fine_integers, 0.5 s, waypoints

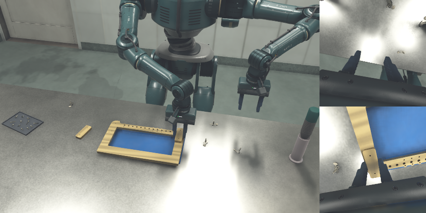R 496 78 35, -1 -1 -100, 2 -100 1, 27. L 381 329 122, -1 0 -100, 0 -100 0, 57. Base. Camera 1362 201 832, -77 -18 -61, -23 97 0
49611,7765,3502,31272,346,-117,2673,38107,32878,12212,-31388,-47,81,5725,0,0,0

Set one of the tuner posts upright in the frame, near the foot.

49580,7838,3274,31272,346,-117,4173,38143,32900,12176,-31389,-47,89,5725,-2,1,2
